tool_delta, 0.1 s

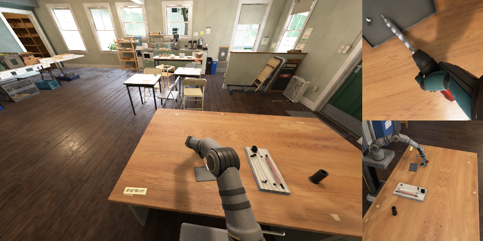R 174 686 580, 83 34 43, -45 88 16, 0, tips 30 55 86, 16 30 60, 5 29 60. Base. Camera 733, 0 59 80, 100 0 0

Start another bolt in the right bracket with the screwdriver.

R505499500500499501500t498508495i501507484m500510486 B500500500
